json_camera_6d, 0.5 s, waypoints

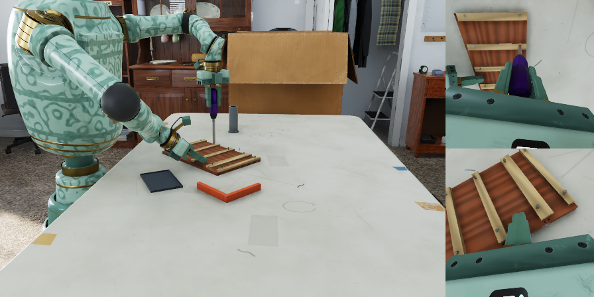R -68 37 1324, 74 47 47, 39 27 -88, 0. L -34 -168 1464, 1 95 30, 88 -15 44, 27. Base. Camera 458, -1 -95 -30
{"right": {"position": [-0.068, 0.037, 1.324], "rotation": [0.548, -0.836, -0.019, 0.388, 0.274, -0.880], "gripper": 0.000}, "left": {"position": [-0.034, -0.168, 1.464], "rotation": [-0.468, -0.260, 0.845, 0.884, -0.150, 0.444], "gripper": 0.027}, "base": [0.000, 0.000, 0.000]}

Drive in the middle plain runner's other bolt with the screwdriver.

{"right": {"position": [-0.068, 0.045, 1.326], "rotation": [0.563, -0.826, -0.012, 0.386, 0.276, -0.880], "gripper": 0.000}, "left": {"position": [-0.034, -0.162, 1.466], "rotation": [-0.468, -0.258, 0.845, 0.884, -0.148, 0.444], "gripper": 0.000}, "base": [0.000, 0.000, 0.000]}
